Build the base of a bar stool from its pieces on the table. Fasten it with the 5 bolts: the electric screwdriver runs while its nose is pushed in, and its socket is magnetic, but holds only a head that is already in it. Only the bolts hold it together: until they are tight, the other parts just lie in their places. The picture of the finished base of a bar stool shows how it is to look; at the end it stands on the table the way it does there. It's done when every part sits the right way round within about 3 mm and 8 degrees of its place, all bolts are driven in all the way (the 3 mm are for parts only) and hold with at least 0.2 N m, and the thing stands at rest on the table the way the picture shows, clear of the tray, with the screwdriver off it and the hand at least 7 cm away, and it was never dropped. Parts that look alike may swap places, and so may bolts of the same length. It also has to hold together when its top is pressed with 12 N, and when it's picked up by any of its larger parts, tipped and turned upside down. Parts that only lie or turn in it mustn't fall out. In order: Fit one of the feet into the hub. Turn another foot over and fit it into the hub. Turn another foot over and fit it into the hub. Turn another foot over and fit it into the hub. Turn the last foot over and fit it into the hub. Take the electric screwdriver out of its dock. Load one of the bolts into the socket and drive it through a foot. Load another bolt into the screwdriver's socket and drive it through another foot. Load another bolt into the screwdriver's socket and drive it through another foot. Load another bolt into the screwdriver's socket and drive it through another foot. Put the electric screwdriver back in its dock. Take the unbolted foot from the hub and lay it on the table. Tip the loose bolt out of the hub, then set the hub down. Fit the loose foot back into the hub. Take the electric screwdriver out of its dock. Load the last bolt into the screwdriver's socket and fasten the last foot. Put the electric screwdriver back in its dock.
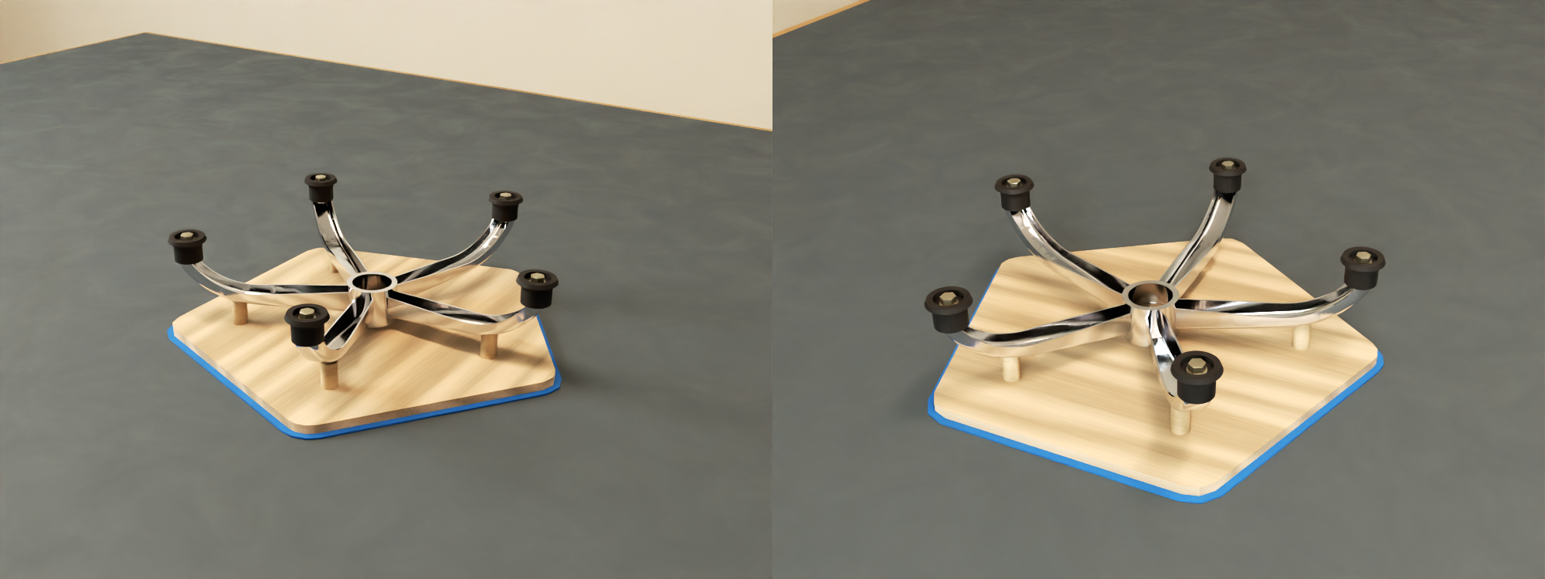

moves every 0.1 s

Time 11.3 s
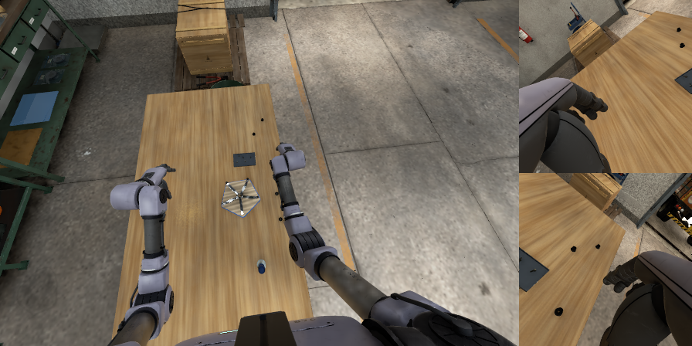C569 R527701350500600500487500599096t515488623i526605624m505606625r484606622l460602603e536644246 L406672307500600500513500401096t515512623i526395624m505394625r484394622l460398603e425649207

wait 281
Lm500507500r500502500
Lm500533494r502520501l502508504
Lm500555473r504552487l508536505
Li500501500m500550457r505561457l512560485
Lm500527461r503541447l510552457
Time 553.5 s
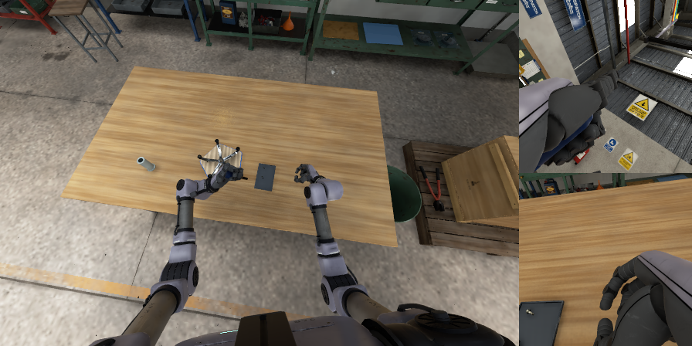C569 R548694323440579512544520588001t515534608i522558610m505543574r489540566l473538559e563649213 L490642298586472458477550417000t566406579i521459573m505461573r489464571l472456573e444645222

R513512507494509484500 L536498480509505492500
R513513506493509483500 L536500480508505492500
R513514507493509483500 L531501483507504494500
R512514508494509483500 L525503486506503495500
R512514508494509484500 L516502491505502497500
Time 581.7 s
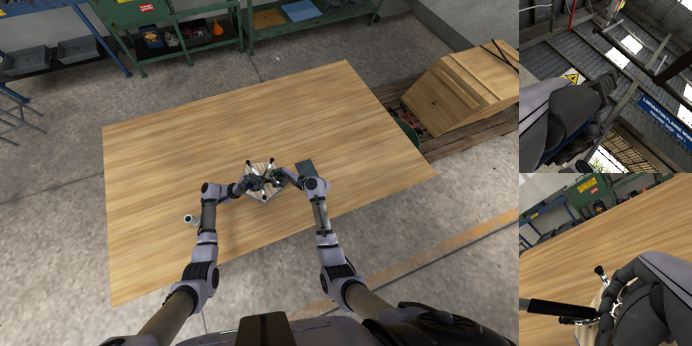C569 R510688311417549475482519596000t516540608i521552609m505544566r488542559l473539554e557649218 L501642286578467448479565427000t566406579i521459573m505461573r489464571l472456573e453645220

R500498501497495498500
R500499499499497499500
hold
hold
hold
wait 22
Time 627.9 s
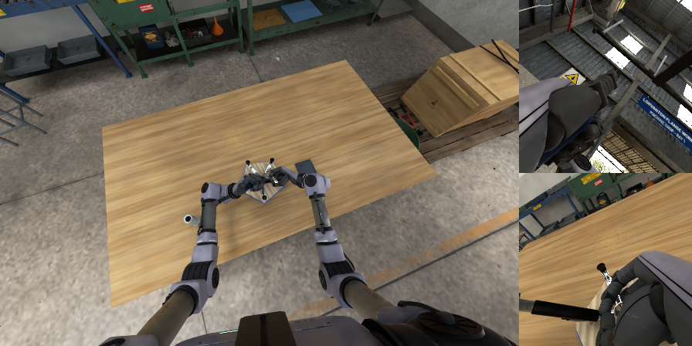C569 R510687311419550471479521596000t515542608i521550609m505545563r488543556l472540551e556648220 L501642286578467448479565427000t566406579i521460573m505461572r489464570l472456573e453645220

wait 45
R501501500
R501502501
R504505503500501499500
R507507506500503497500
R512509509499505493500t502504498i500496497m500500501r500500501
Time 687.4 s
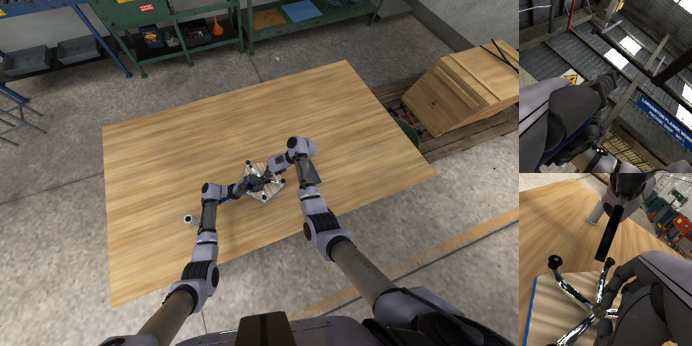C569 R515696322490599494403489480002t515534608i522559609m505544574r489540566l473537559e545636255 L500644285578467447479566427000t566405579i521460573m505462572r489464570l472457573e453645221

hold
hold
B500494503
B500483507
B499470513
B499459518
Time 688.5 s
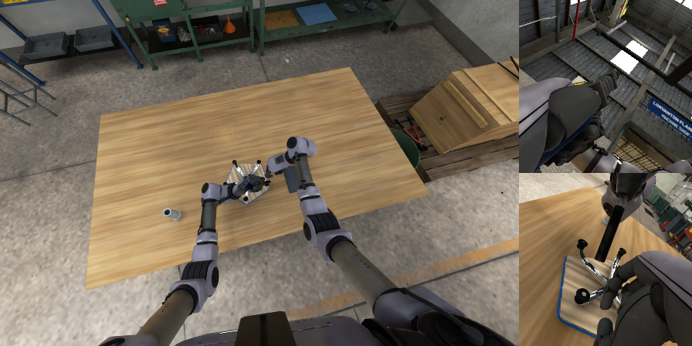C569 R519698325490599493403489478002t515534608i522559609m505544574r489540566l473537559e550638260 L506646289579467449481565427000t566405579i521460573m505462572r489464570l472457573e460647223

B500435529
B500438528
B499443525
B499451521
B499462517
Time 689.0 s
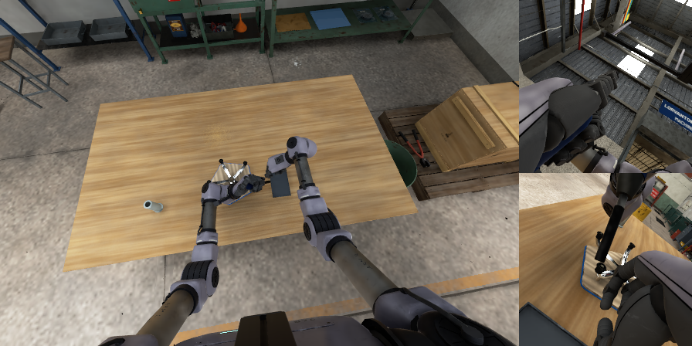C569 R519699325490599494403489478002t515534608i522559609m505544574r489540566l473537559e550639258 L506647288579467449481566427000t566405579i521460573m505462572r489464570l472457573e459649222

B500474512
B500486507
hold
hold
hold
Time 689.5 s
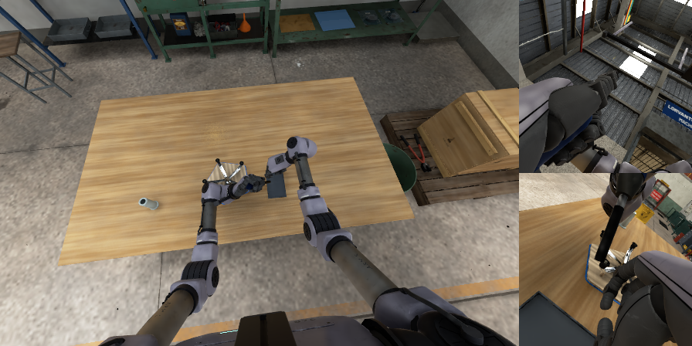C569 R515696322490599494403489480002t515534608i522559609m505544574r489540566l473537559e546636255 L501644285578467448479566427000t566405579i521460573m505462572r489464570l472457573e454646221

hold
hold
hold
hold
hold
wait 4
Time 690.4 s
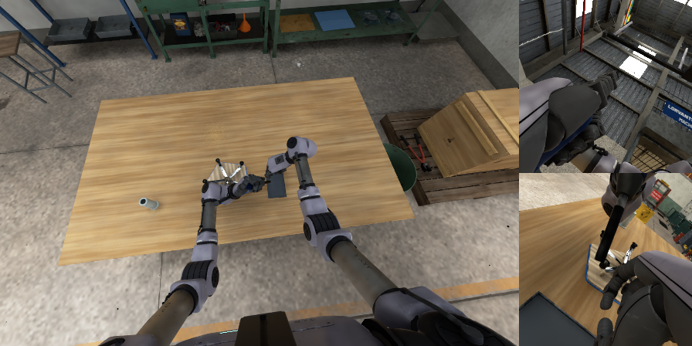C569 R515696322490599494403489480002t515534608i522559609m505544574r489540566l473537559e546636255 L501644286579467448479566427000t566405579i521460573m505462572r489464570l472457573e454646221

R500502500
R499506500
R498514500
R498523500
R498526500
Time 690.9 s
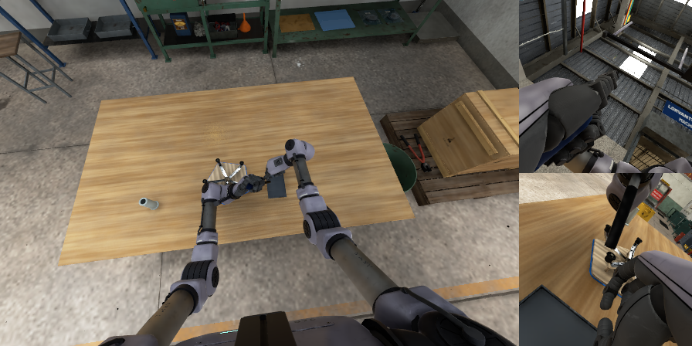C569 R515704322490599493403489480002t515534608i522559609m505544574r489540566l473537559e545635257 L501644285579467448479566427000t566405579i521460573m505462572r489464570l472457573e454646221

R498526500
R499518499
R500510500
R500504500
R500501500
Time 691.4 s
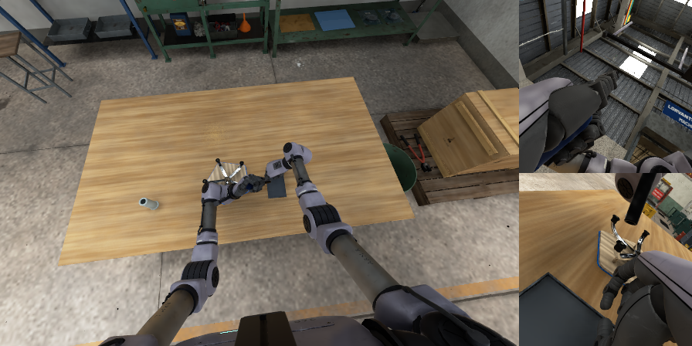C569 R514710322490599494403489480002t515534608i522559609m505544574r489540566l473537559e545632261 L501644286578467448479566427000t566405579i521460573m505462572r489464570l472457573e454646221

hold
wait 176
L500499500
R501500501499502499500 L500498500
R504499501496505497500 L501497500
R506498501494507494500 L502496500
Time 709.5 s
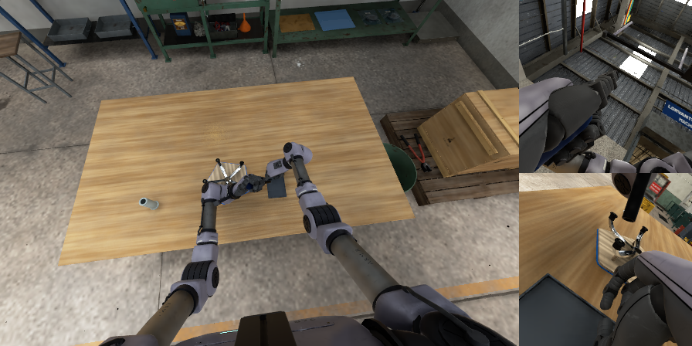C569 R516710322493599490402491485002t515534608i522559609m505544574r489540566l473537559e545632261 L501643285579467448479565427000t566405579i521460573m505462572r489464570l472457573e454646221

R508498502492510492500
R509498502491512491500 L501498500
R510497502491513490500 L500499500501499501500
R511497502491513490500
R510498502491513491500 L500500500501500500500
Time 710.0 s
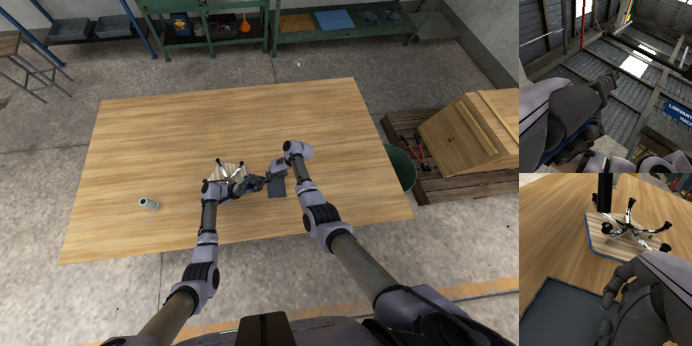C569 R521709322505597474401507507002t515534608i522559609m505544574r489540566l473537559e545632262 L502643285579468448480566427000t566405579i521460573m505462572r489464570l472457573e455646220

R510498502491513490500
R511499501492513490500
R511499501493514490500
R511499501493514490500
R511498502493514491500
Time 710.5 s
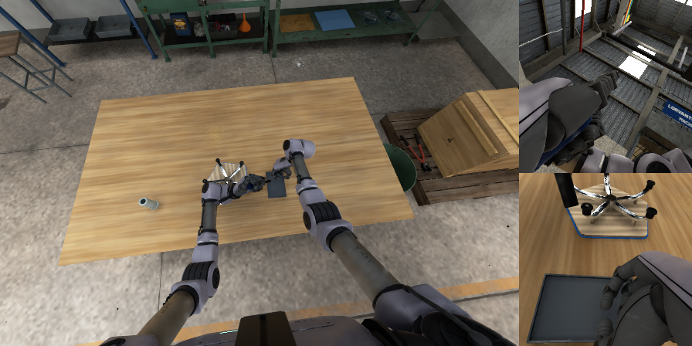C569 R527708322513590458408527530002t515534608i522559609m505544574r489540566l473537559e545631263 L502643285579467448480566428000t566405579i521460573m505462572r489464570l472457573e455646220

R512498502494514491500
R513498501494514490500
R512499501494515490500
R511498502495515491500
R512498502495515490500
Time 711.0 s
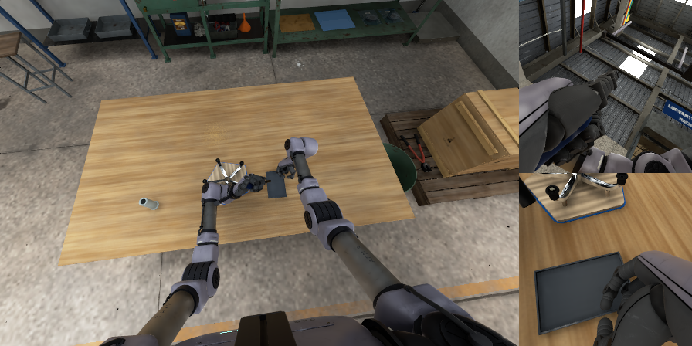C569 R534707322515582445426546549002t515534608i522559609m505544574r489540566l473537559e546630264 L502643286579467448480566428000t566405579i521460573m505462572r489464570l472457573e455646220

R513499500496515490500
R513499501496515490500
R513499500496515491500
R513499501497516491500
R513499500498516490500
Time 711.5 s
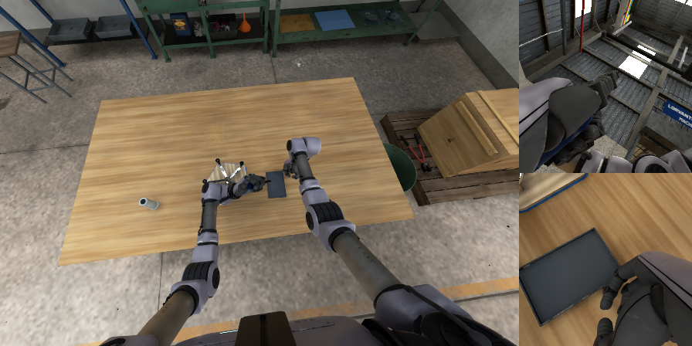C569 R541706322511576436451560563002t515534608i522559609m505544574r489540566l473537559e547631263 L502643286579467448480566428000t566405579i521460573m505462572r489464570l472457573e455646220

R512500499498516490500
R511500500498516491500
R511500501498516491500
R512499501499516491500
R512500500499516491500
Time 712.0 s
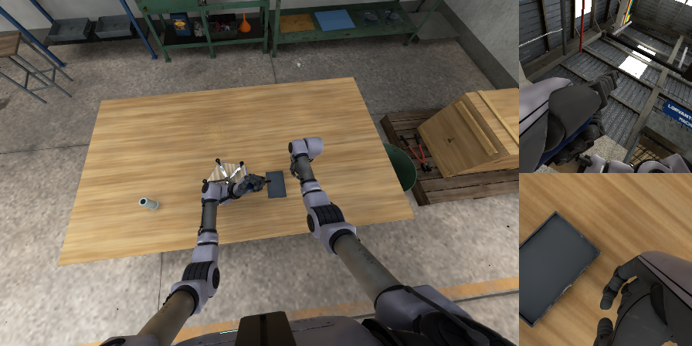C569 R546705322504573432479568571002t515534608i522559609m505544574r489540566l473537559e548632261 L502643286579467448480566428000t566405579i521460573m505462572r489464570l472457573e455646220

R513500499500516490500
R513500500500516490500
R512500501501516491500
R513501501502516491500
R513500500502516491500
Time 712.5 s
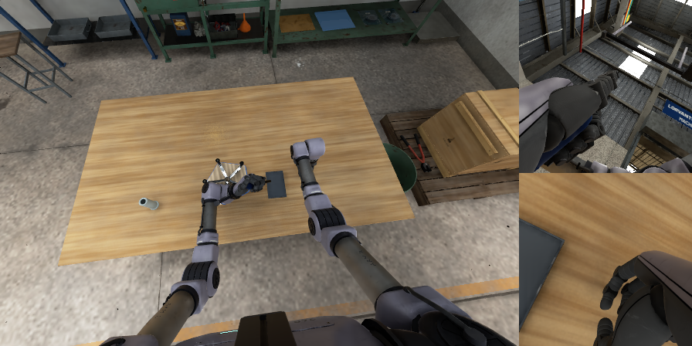C569 R553706322495574433516567573002t515534608i522559609m505544574r489540566l473537559e549634259 L502643286579467448480566428000t566405579i521460573m505462572r489464570l472457573e455646220

R513500499502517491500
R512500499502516491500
R512501499503516491500
R511501499504516491500
R512501498504516491500
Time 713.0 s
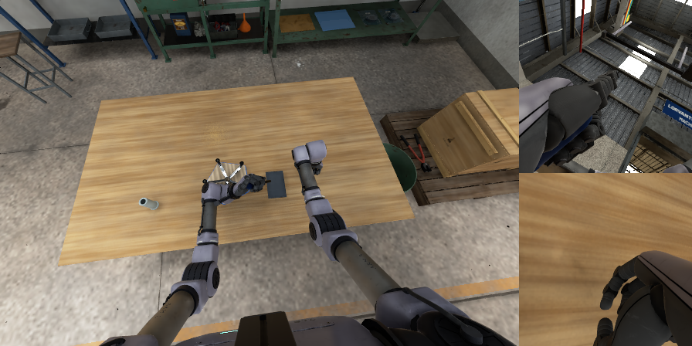C569 R559706322488579439547558566002t515534608i522559609m505544574r489540566l473537559e550636255 L502643286579467448480566428000t566405579i521460573m505462572r489464570l472457573e455646220

R512501498504515492500
R513501499505516492500
R513502499505516492500
R512502499506516491500
R511502499506515491500
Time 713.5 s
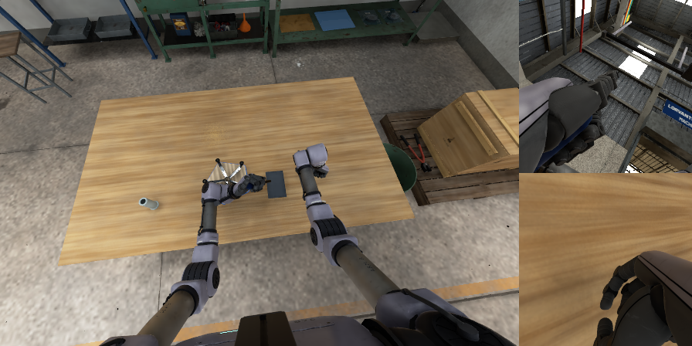C569 R566707322484586452573543553002t515534608i522559609m505544574r489540566l473537559e551639252 L502643286579467448480566428000t566405579i521460573m505462572r489464570l472457573e455646220

R510502498507515492500
R511501498507515492500
R512501499507515492500
R512501499508515492500
R513502498509514492500
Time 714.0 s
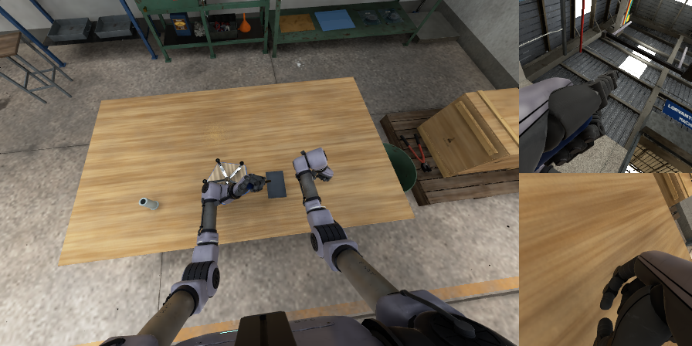C569 R572708321486594469590525535002t515534608i522559609m505544574r489540566l473537559e552641248 L502643286579467448480566428000t566405579i521460573m505462572r489464570l472457573e455646220

R513502497509514492500
R512503497509514492500
R511503499510514492500
R511503499510514493500
R511503499510513493500
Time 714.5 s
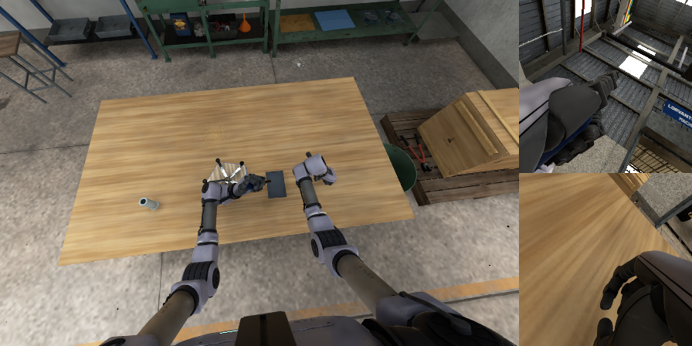C569 R578710321494599488599508514002t515534608i522559609m505544574r489540566l473537559e552643243 L502643285579467448480566428000t566405579i521460573m505462572r489464570l472457573e455646220

R510502499509512494500
R508502499508510494500
R506501499506507496500
R503501499504504498500
hold
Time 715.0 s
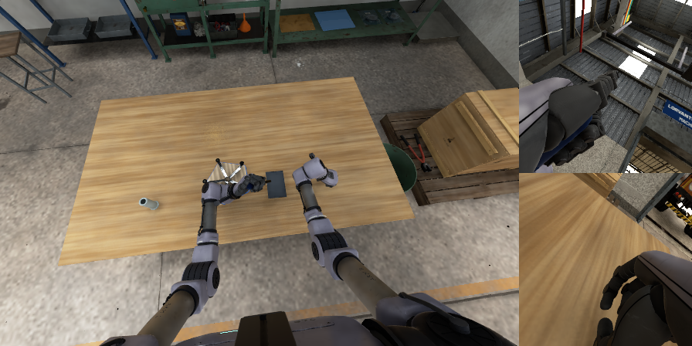C569 R582710321500600500600500500002t515534608i522559609m505544574r489540566l473537559e553644241 L502643286579467448480566428000t566405579i521460573m505462572r489464570l472457573e455646220

hold
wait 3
B500502500
B502510500
B504521500
R497501501 B507534500
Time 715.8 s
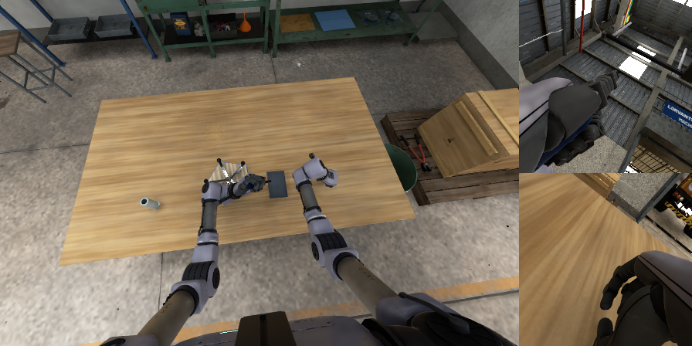C568 R579712325500600500600500500002t515534608i522559609m505544574r489540566l473537559e549646246 L499644290578467447479566428000t566405579i521460573m505462572r489464570l472457573e451648225

B509546500
B511555500
B512561501
B513563501
B512563500
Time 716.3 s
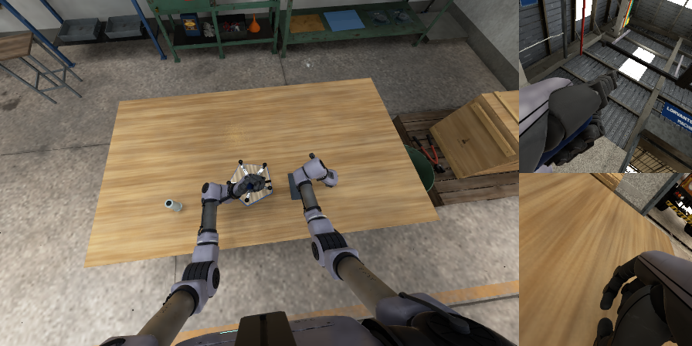C569 R579714327500600500600500500002t515534608i522559609m505544574r489540566l473537559e551647247 L499646292579467448480566428000t566405579i521460573m505462572r489464570l472457573e453649227

B512560500
B511555500
B510548500
B507537500
B505526500
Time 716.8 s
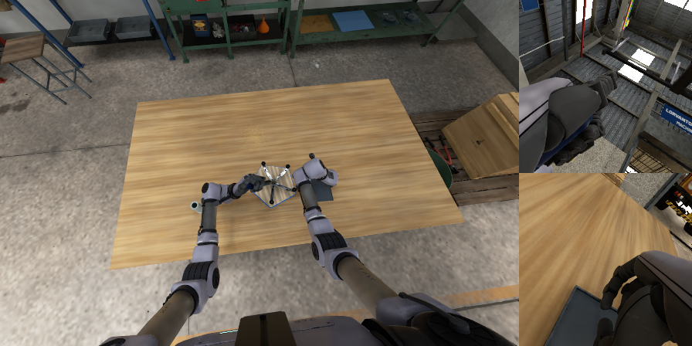C569 R577715319500600500600500501002t515534608i522559609m505544574r489540566l473537559e549648239 L497647283579467448480566428000t566405579i521460573m505462572r489464570l472457573e451650218

B502513500
hold
hold
hold
hold
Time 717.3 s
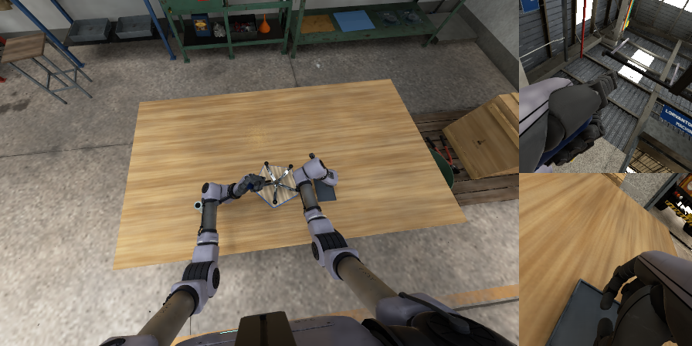C569 R584712322500600500600500501002t515534608i522559609m505544574r489540566l473537559e555645242 L504644286579467448480566428000t566405579i521460573m505462572r489464570l472457573e457647221

hold
hold
hold
hold
hold
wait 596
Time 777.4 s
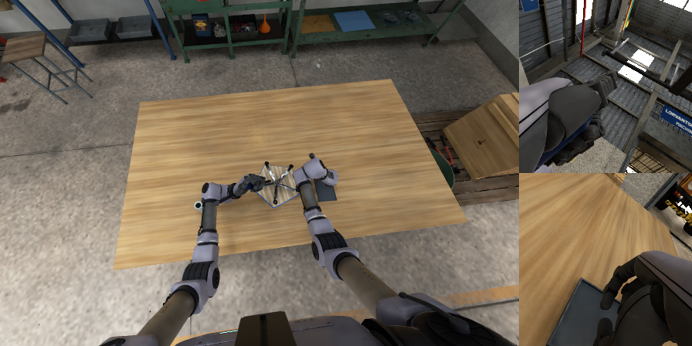C569 R584712322500600500600500501002t515534608i522559609m505544574r489540566l473537559e555645242 L504644286579467448480566428000t566405579i521460573m505462572r489464570l472457573e457647221

R500498500
R500494500
R500490500500499500500
R500487500501496500500
R500486500501492500500
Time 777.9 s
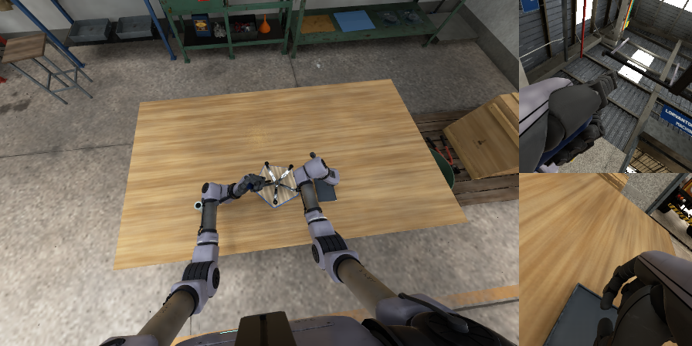C569 R584707322500600501600500505002t515534608i522559609m505544574r489540566l473537559e555646240 L504644286579467448480566428000t566405579i521460573m505462572r489464570l472457573e457647221

R500487500502489500500
R501489502503486500500
R501492502503483501500
R501493502503482501500
R501494502503482500500
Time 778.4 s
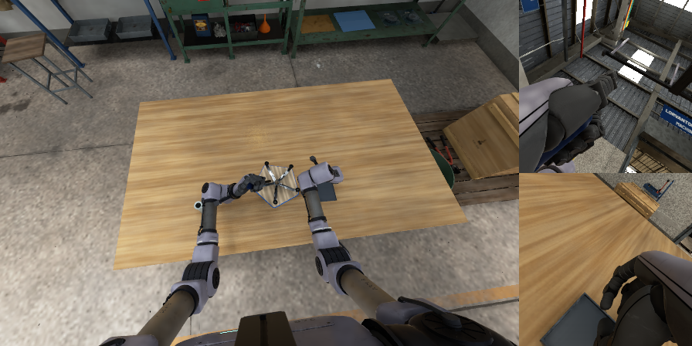C569 R584702323499600505594500533002t515534608i522559609m505544574r489540566l473537559e558648231 L504644286579467448480566428000t566405579i521460573m505462572r489464570l472457573e457647221

R501494502504482500500
R500494502504482501500
R500493501503482501500
R499493502503482501500
R500493502504482501500
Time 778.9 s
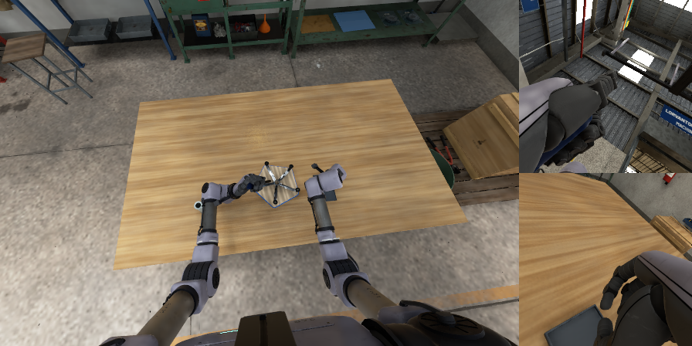C569 R584699324495599510578498562002t515534608i522559609m505544574r489540566l473537559e563650223 L504644286579467448480566428000t566405579i521460573m505462572r489464570l472457573e457647221

R500493501504482501500
R500493501503482500500
R501494502503482500500
R501494502503482501500
R501494501503482501500
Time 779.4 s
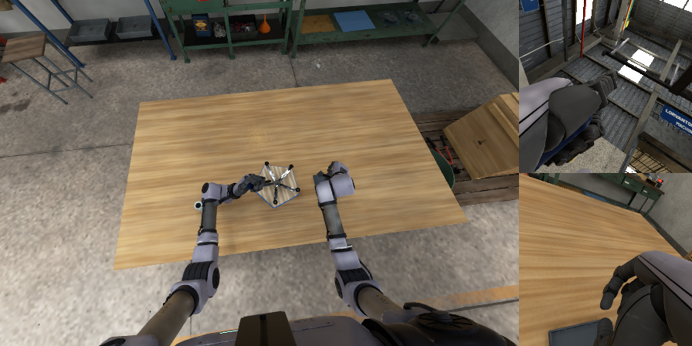C569 R584695325491599513554494584002t515534608i522559609m505544574r489540566l473537559e572650217 L504644286579467448480566428000t566405579i521460573m505462572r489464570l472457573e457647221

R501494501504482501500
R501494502504482501500
R501493502503482501500
R501493502503482501500
R501493501503482501500
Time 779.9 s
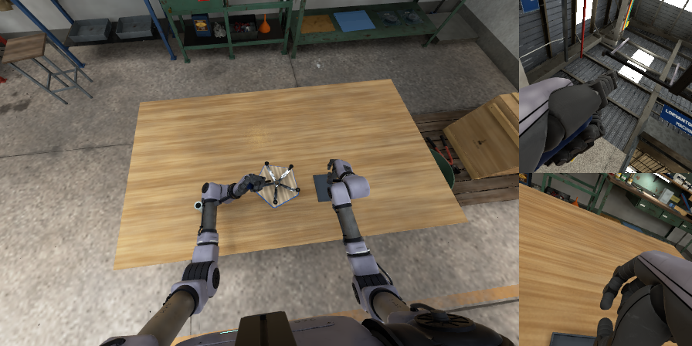C569 R584692326485598515523489597002t515534608i522559609m505544574r489540566l473537559e583647214 L504644286579467448480566428000t566405579i521460573m505462572r489464570l472457573e457647221

R501494501503482501500
R502494502503482501500
R502494502503481501500
R502494502503482501500
R501494502503482501500
